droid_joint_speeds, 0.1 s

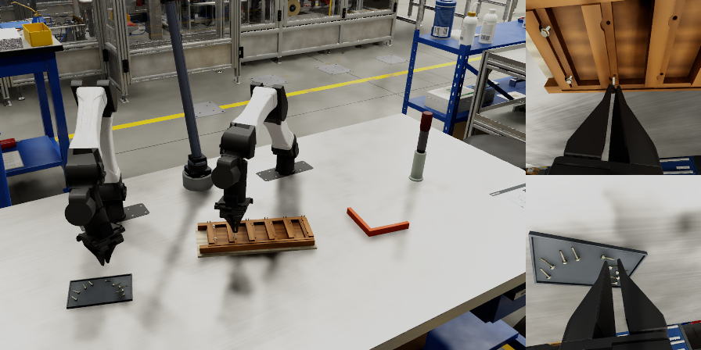R joints -25 0 121 48 76 -36, 315 -401 50, 28 14 -95, -22 97 8, 11. L joints 50 42 60 63 93 10, 362 -60 59, 20 -16 -97, 63 77 0, 6. Camera 1417 -640 873, -75 47 -48, 52 85 2

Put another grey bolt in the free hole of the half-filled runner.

[-0.37, 0.12, -0.02, 0.00, -0.09, -0.23, 0.86, 0.00, 0.00, 0.00, 0.00, 0.00, 0.00, 0.97]
